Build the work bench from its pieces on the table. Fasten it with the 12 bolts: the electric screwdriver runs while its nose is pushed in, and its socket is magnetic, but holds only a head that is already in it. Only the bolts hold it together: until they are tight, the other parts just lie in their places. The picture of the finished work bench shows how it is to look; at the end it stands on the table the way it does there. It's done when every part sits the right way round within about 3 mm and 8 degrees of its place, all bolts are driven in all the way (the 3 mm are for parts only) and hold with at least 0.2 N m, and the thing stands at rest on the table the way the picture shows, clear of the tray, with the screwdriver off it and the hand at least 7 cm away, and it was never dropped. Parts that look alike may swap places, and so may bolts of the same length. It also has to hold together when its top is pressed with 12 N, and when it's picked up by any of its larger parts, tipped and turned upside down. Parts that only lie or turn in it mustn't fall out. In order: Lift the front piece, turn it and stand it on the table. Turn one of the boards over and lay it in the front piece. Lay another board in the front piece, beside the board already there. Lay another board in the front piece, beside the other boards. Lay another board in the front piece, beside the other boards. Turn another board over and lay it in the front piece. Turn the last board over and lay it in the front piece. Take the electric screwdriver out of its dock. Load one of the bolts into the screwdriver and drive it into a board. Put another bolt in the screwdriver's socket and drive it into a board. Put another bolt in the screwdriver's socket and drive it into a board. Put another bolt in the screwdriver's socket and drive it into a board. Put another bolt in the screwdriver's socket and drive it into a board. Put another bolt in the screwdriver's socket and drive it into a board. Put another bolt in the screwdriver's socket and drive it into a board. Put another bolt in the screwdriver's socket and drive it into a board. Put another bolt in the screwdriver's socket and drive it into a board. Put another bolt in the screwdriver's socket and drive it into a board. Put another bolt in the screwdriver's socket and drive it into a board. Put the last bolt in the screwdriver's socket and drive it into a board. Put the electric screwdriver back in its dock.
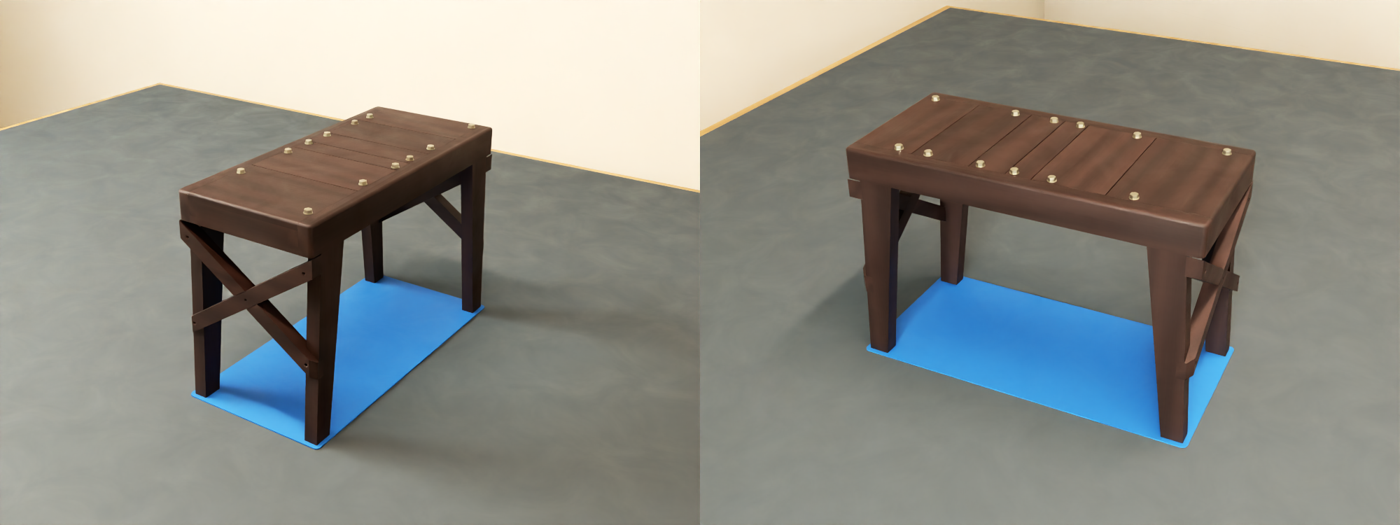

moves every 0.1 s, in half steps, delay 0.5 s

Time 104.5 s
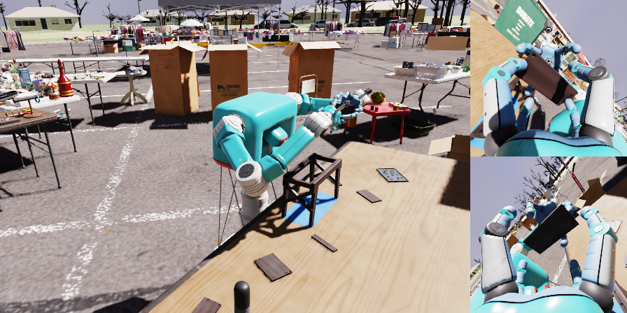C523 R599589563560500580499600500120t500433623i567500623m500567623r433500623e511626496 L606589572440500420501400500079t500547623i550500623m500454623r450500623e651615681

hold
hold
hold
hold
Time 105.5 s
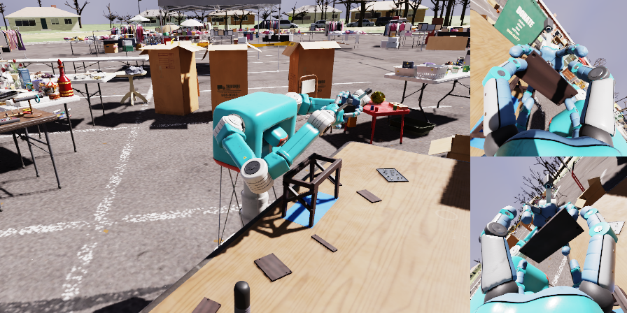C523 R602589566560501580499600500118t500434623i566500623m500566623r434500623e514625496 L606589572440500420501400500079t500547623i550500623m500454623r450500623e651615681

Rt500505500m500495500r498500500
Rt500502500i499500500m500499500r502500500
Rt500499500i490500500m500493500r510500500
Rt500501500i486500500m500490499r514500500
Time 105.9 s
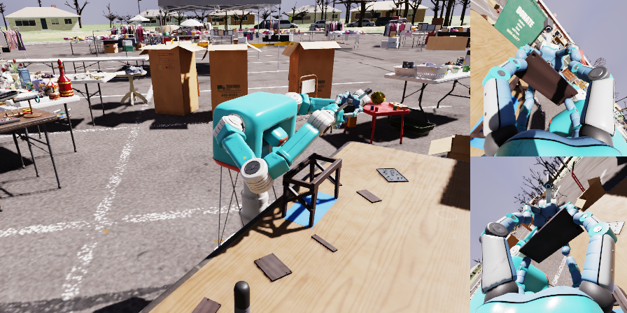C523 R602589566560501580499600500093t500446624i554500623m500552623r446500623e514625496 L606589572440500420501400500079t500547623i550500623m500454623r450500623e651615681

Rt500503500i485500500m500489499r515500500
Rt500505500i486500499m500490499r515500499
Rt500505500i485500499m500492499r516500499
Rt500505500i483500499m500493499r518500499
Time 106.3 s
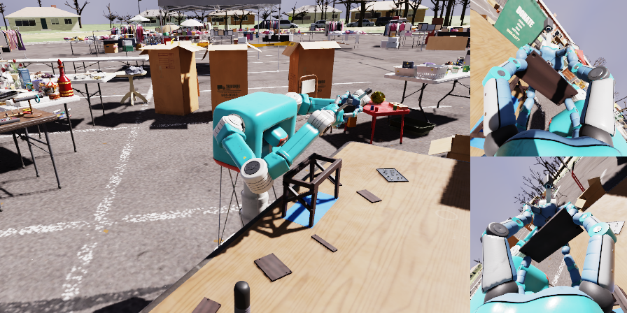C523 R602589566560501580499600500085t500449624i554500623m500548623r448500623e514625496 L606589572440500420501400500079t500547623i550500623m500454623r450500623e651615681

Rt500504499i482500498m500494499r519500498
Rt500499500i496500500m500513501r504500500
Ri495500500r505500500
Rt500497500i494500500
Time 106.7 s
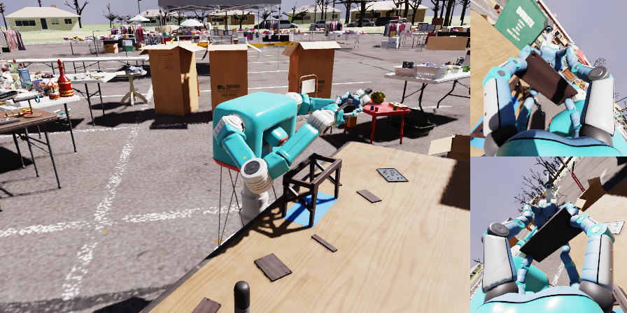C523 R602589566560501580499600500069t500453624i550500623m500536622r450500623e514625496 L606589572440500420501400500079t500547623i550500623m500454623r450500623e651615681

Rr506500500
Ri493500500r507500500
Ri492500500r508500500
hold
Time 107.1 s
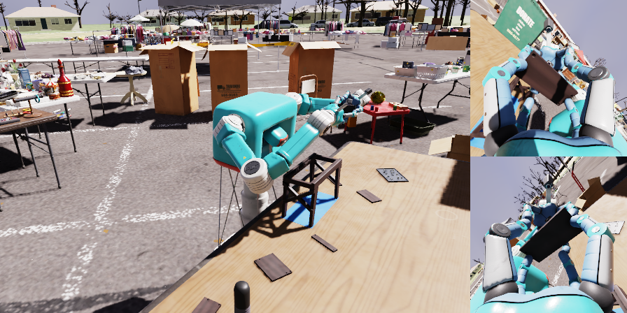C523 R602589566560501580499600500072t500455623i550500623m500540623r450500623e514625496 L606589572440500420501400500079t500547623i550500623m500454623r450500623e651615681

Ri491500499r509500500
Ri490500499r510500500
hold
Ri489500499r511500499
Rr512500499
Ri488500499r513500499
hold
Ri487500499r514500499 Lt500503500i461500491m500497500r538500491
Ri486500499r515500499 Lt500511500i468500495m500489500r531500495
Ri485500499r516500499 Lt500519500i477500501m500481500r522500501
Li481500503m500483500r519500503
Ri484500499r517500499 Lt500510500i484500503r516500504
Ri483500499r518500499 Lt500504500i488500502r512500503
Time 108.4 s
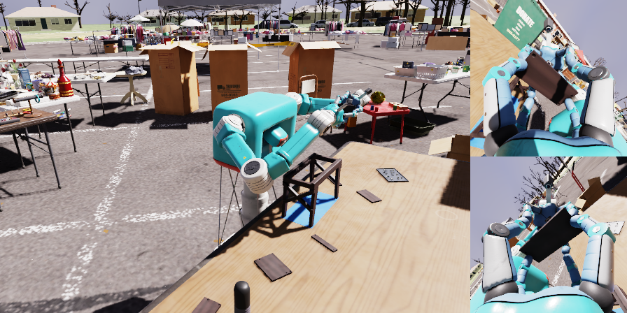C523 R602589566560501580499600500080t500453623i550500623m500546623r450500623e514625496 L606589572440500420501400500080t500547623i550500623m500453623r450500623e651615681

Li492500501r508500501
Ri482500499r519500498 Li495500501r504500501
R501498506i481500499r520500498 Li499500500r501500500
Li502500500r497500499
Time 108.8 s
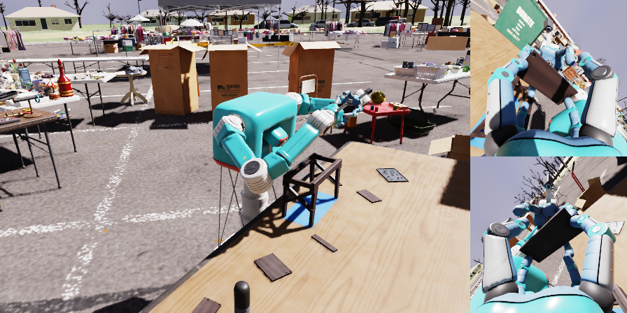C523 R602589566560501580499600500080t500453623i550500623m500546623r450500623e514625496 L607589572440500420501400500117t500565623i549500627m500435623r451500627e651615681

Ri480500499r521500498 Li506500499r493500498
Ri479500499r522500498 Li509500498r490500498
Li512500497r487500497
Ri477500498r522500497 Li514500497r487500497
Ri475500497 Li514500497
Ri475500497r522500497 Li510500497r494500498
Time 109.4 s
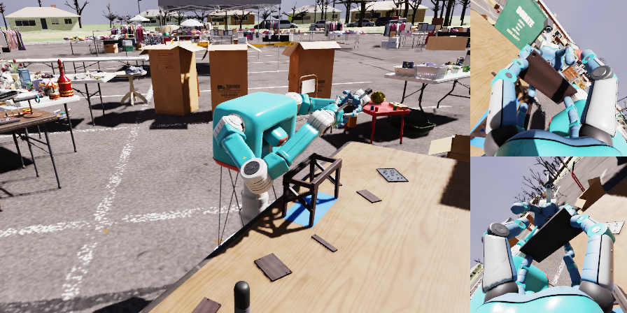C523 R602589566560501580499600500080t500453623i550500623m500546623r450500623e514625496 L607589572440500420501400500119t500567623i550500627m500434623r451500627e651615681

Ri474500497 Li504500499r497500499
Ri473500496
Ri472500496r523500496 Li499500500
Ri472500495
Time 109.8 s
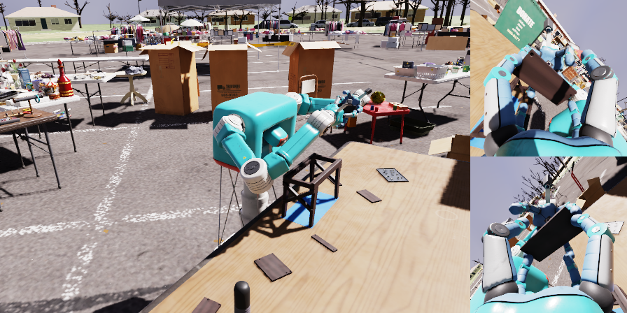C523 R602589566560501580499600500080t500453623i552500624m500546623r451500623e514625496 L606589572440500420501400500119t500567623i563500624m500434623r437500624e651615681

Ri471500495r524500496
hold
Ri470500494r525500496
Rr526500495
Ri469500493
R497496498i469500493r527500495 L501496506
R492496494i469500493r528500495 L504496508
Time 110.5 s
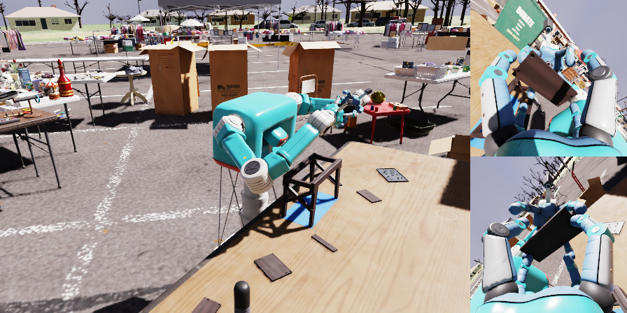C523 R602589566560501580499600500080t500453623i550500623m500546623r450500623e514625496 L606589572440500420501400500119t500567623i567500623m500434623r434500623e651615681

R488496489497500500500i469500493r529500495 L508496516
R483498485i468500492r530500494 L515496523501500498500
R483498483496500502500r531500494 L519498531506500495500
R483500483494500505500i467500492 L523500536513500489500
R485500487490500507500r532500493 L522502538522500484500
R489500492489500509500r533500493 L523504536529500477500
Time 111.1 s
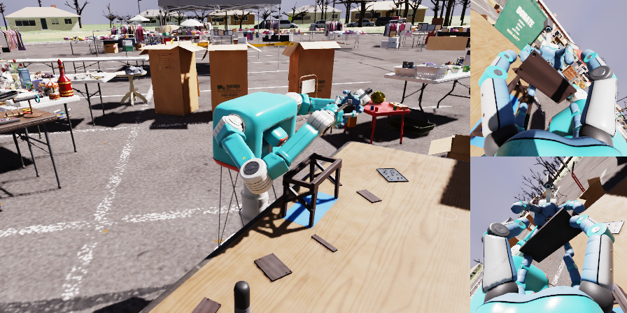C523 R601589565560502580498600499080t500453623i549500623m500546623r449500623e513625496 L607589573440500420501400500119t500567623i567500623m500434623r434500623e650615683

R491500496486500509500i466500491 L520508537537500470500
R492502497485500511500r534500492 L520510537545500466500
R492502497485500511500i465500491r535500492 L521512540549500464500
R492502494487500511500 L521514540550500462500
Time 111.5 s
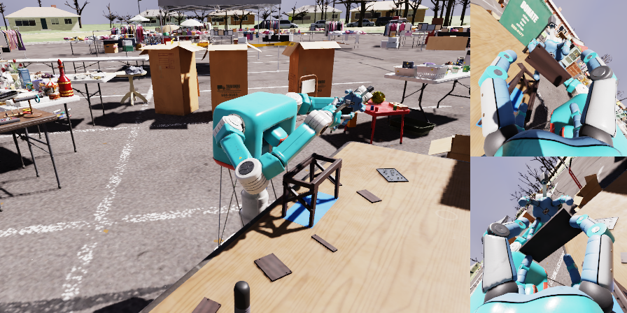C523 R598590561560507580495600494080t500453623i549500623m500546623r449500623e509623494 L612590581441512420493401490119t500567623i567500623m500434623r434500623e650610690

R492502494487500511500r536500491 L523516544550500462500e488430489
R492502497487500511500i464500491r537500491 L523518546548500461500
R492502497486500509500 L525520550548500461500
R491502496485500511500r538500491 L527524554547500463500
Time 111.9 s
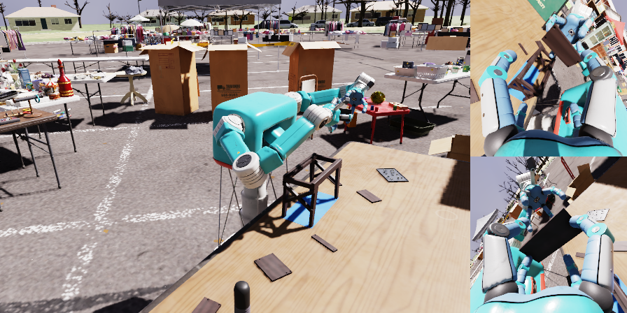C523 R597591560558521578487598484080t500453623i549500623m500546623r449500623e508616493 L617594589448549430471413460119t500567623i567500623m500434623r434500623e649594693

R492502494486500512500i463500490 L528526557545500466500
R492502497487500511500r539500490 L530528561542500469500
R492502497486500509500 L533530564534500473500
R492502494486500509500i462500490 L535530567529502477500
